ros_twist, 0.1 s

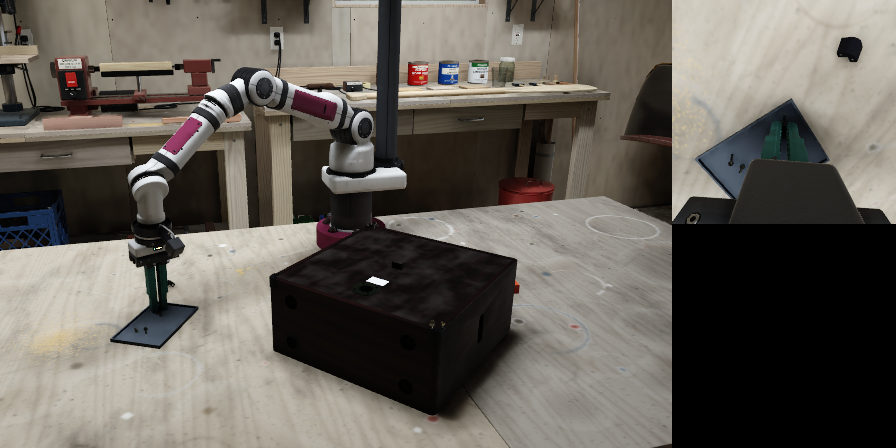R 250 -455 16, -6 -3 -100, -40 92 0, 7. Camera 1333 -389 553, -91 24 -34, 26 97 0

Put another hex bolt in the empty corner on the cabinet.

twist: {linear: {x: 0.000, y: 0.000, z: 0.000}, angular: {x: 0.00, y: 0.00, z: 0.00}}
gripper: {position: 0.000}
